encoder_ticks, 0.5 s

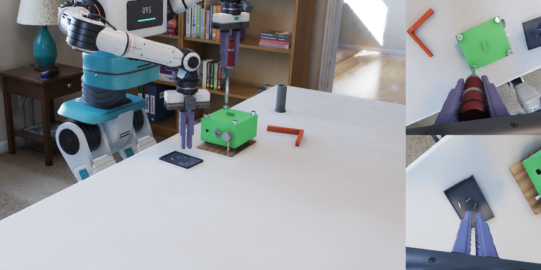R joints 92 44 -108 104 -93 73 -76, 446 -203 60, 0 1 -100, 69 72 0, 8. L joints 116 24 -102 97 -66 87 -127, 433 76 261, 0 0 -100, -30 -96 0, 34. Torso joints 339. Camera 1226 -1449 615, -47 81 -34, 86 51 3
3090,2552,823,3232,995,2884,1178,8,3370,2325,891,3155,1292,3036,600,34,339

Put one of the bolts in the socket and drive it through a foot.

3090,2553,823,3232,994,2884,1178,9,3368,2324,890,3156,1291,3034,602,0,339
